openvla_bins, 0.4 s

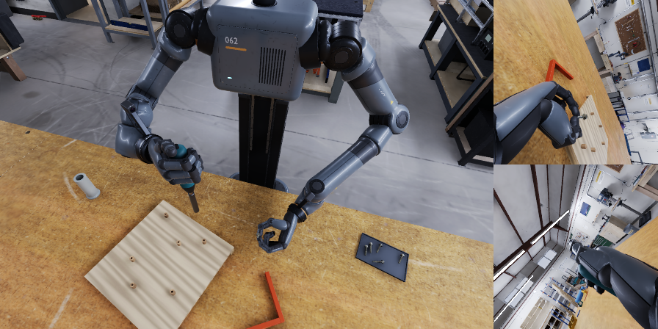R -76 -25 460, 98 -17 -12, 4 71 -70, 0, tips 68 94 79, 25 50 88, 6 45 84, -13 42 79. L 28 214 710, -99 6 -12, -9 -97 24, 0, tips 17 -39 108, 24 -52 109, 6 -44 70, -13 -41 62. Base. Camera 1542, 2 -65 -76

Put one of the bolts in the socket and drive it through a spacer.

128 128 128 128 128 128 0 128 128 128 128 128 128 128 127 127 128 128 128 60 124 127 126 107 120 0 128 128 128 128 128 128 128 128 128 128 128 128 128 128 128
